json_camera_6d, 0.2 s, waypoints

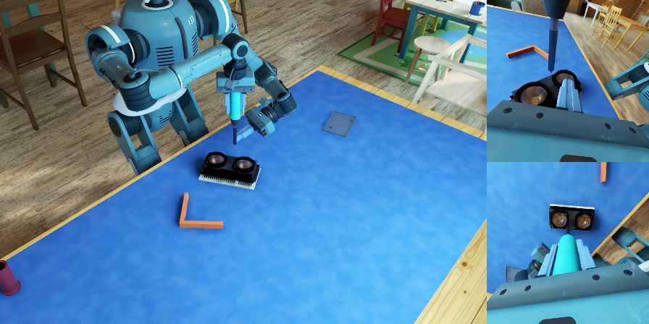R -26 -164 1403, -2 76 64, -100 3 -6, 34. L -22 -83 1533, -81 57 -12, -50 -57 65, 0. Base. Camera 1056, 2 -76 -65
{"right": {"position": [-0.026, -0.164, 1.403], "rotation": [0.063, 0.644, -0.762, -0.998, 0.029, -0.058], "gripper": 0.034}, "left": {"position": [-0.022, -0.083, 1.533], "rotation": [-0.306, -0.588, -0.749, -0.498, -0.572, 0.652], "gripper": 0.000}, "base": [0.000, 0.000, 0.000]}

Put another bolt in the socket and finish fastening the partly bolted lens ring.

{"right": {"position": [-0.029, -0.117, 1.399], "rotation": [0.064, 0.642, -0.764, -0.998, 0.028, -0.059], "gripper": 0.000}, "left": {"position": [-0.034, -0.048, 1.542], "rotation": [-0.329, -0.563, -0.758, -0.514, -0.566, 0.644], "gripper": 0.000}, "base": [0.000, 0.000, 0.000]}
